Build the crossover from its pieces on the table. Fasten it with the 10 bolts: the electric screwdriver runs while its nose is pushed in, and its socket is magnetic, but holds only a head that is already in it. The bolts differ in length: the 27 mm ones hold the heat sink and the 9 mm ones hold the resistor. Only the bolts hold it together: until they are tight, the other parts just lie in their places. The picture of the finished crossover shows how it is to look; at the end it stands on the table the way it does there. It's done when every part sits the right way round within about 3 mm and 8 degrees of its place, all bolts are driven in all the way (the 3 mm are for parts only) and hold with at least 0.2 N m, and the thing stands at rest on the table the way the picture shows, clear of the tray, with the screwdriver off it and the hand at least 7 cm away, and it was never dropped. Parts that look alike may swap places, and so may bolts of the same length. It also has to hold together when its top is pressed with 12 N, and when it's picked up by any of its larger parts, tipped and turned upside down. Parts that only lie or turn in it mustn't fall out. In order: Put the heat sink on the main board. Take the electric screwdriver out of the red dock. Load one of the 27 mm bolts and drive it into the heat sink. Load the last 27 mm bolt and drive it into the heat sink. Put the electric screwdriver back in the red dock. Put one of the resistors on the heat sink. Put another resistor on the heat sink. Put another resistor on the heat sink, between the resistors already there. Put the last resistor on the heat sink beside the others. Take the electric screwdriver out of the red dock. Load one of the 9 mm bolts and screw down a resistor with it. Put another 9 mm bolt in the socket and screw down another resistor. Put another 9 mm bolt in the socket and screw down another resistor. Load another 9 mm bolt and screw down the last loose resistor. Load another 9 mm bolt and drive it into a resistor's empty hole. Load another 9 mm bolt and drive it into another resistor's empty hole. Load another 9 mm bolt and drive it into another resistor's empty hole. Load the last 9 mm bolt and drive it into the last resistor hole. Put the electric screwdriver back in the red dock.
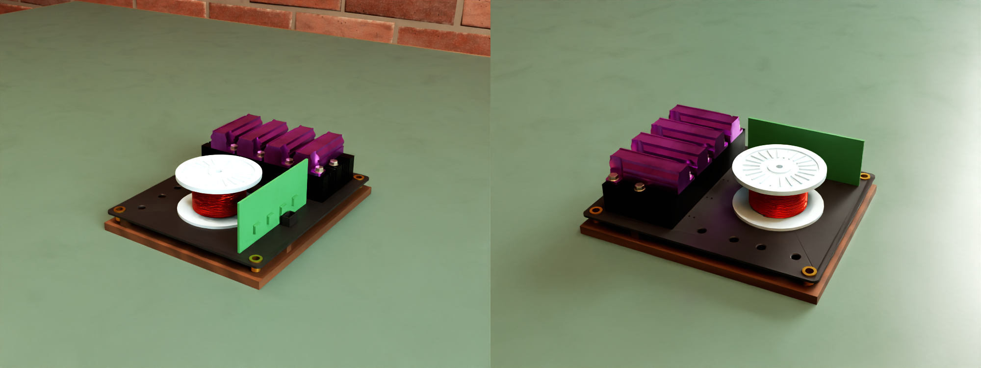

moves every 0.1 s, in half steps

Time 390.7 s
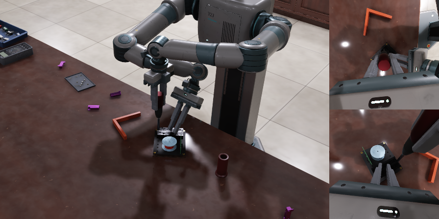C537 R511796607461579453423500564017e460733672 L497767609500600500563500578038e576690582

hold
L499512502
hold
hold
hold
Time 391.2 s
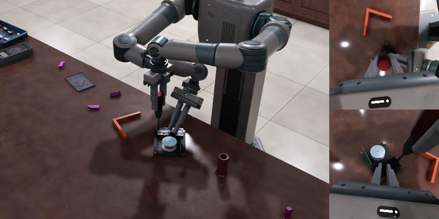C537 R511796607461580453423500564017e460733672 L497767609500600500563500578038e576691582

L499512502
hold
hold
hold
hold
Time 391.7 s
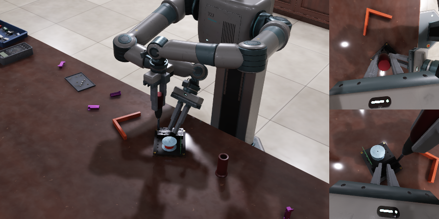C537 R511796607461580453423500564017e460733672 L497767609501600500563500578038e576691582

hold
L501510503
hold
hold
L501510503
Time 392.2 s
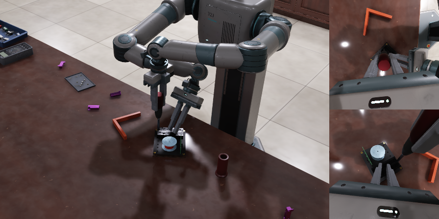C537 R511796607461580453423500564017e460733672 L497767609500600500563500578038e576691581

hold
hold
L499510502
hold
hold
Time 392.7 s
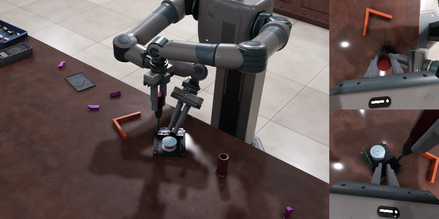C537 R511796607461580453423500564017e460733672 L497767609500600500563500578038e576691581

L500510504
hold
hold
L501510503
hold
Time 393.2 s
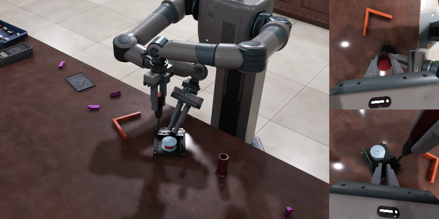C537 R511796607461580453423500564017e460733672 L497767609500600500563500578038e576691582

hold
L499510502
L498510503
hold
hold
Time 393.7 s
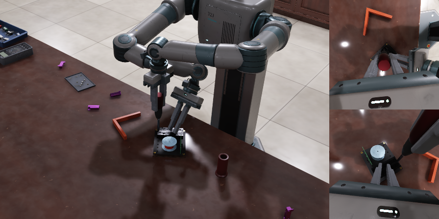C537 R511796607461580453423500564017e460733672 L497768609501600500563500578038e576691582

hold
L501508503
L501510503
hold
hold
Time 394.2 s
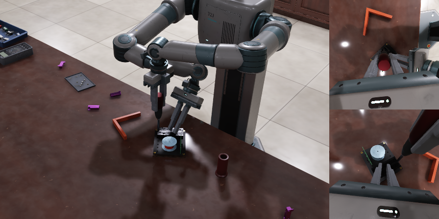C537 R511796607461580453423500564017e460733672 L497768609500600500563500578038e576691581

hold
hold
hold
hold
hold
